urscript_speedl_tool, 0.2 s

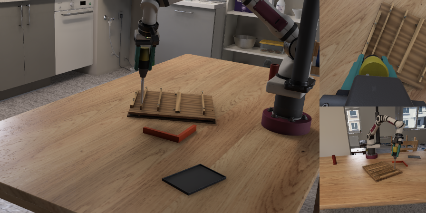R -35 394 1573, -7 96 29, 97 0 24, 38. Camera 567, 2 32 95, 100 -6 0

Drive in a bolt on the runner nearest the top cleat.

speedl(in_tool([-0.001, 0.000, 0.003, 0.00, 0.00, 0.00]), a=5)
rq_move(167)
